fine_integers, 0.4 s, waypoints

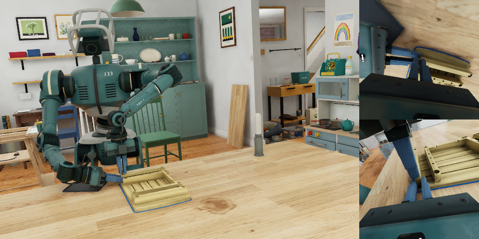R 467 96 27, -22 92 -32, 97 23 0, 13. L 459 106 59, 0 0 -100, -31 95 0, 6. Base. Camera 1702 215 447, -98 11 -16, 12 99 -8
46653,9636,2690,-12418,-15739,-8953,1271,45941,10627,5917,-4866,31008,40,595,0,0,0

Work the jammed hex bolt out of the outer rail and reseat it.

46581,9504,1815,-12515,-15798,-8838,0,46079,10591,6017,-4753,31024,104,0,3,-2,-2
